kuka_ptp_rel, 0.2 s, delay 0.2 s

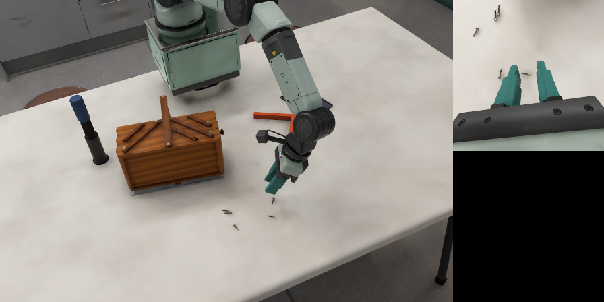R joints -15 74 -10 57 -12 64 -48, 581 -6 59, -18 -39 -90, -91 42 0, 28. Camera 1240 -337 920, -67 22 -70, 39 92 -8

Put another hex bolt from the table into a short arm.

PTP_REL {A1 -5.43, A2 -1.34, A3 -4.47, A4 7.70, A5 -6.02, A6 -8.66, A7 -3.38}
